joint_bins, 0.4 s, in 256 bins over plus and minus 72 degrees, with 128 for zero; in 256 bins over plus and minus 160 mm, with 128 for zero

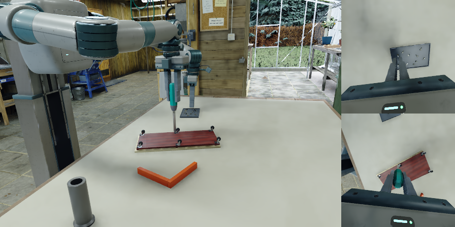R joints 80 18 -84 99 -99 94 7, 574 -14 922, 0 -1 -100, 96 -28 0, 28. L joints 68 54 -86 102 77 -80 -121, 556 339 794, -6 -1 -100, 19 -98 0, 8. Torso joints 718. Base. Camera 882 -897 1156, -33 89 -30, 94 33 -5

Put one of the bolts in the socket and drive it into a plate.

128 128 128 128 128 128 128 0 127 127 128 127 126 129 128 18 128 128 128 128
